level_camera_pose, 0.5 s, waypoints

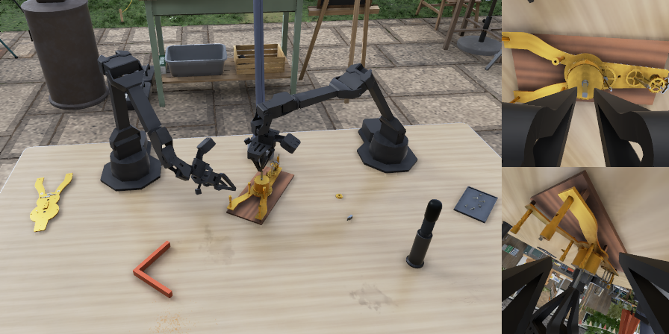R -67 844 1019, 82 56 13, -44 48 75, 66. L 39 804 1065, -1 100 0, 45 1 89, 16. Camera 918, 0 60 80, 100 0 0
R483711505582556513456548575066 L510701516499600500545501589016

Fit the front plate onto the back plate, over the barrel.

R468706485581559503448569550066 L517689511498600500545501589020
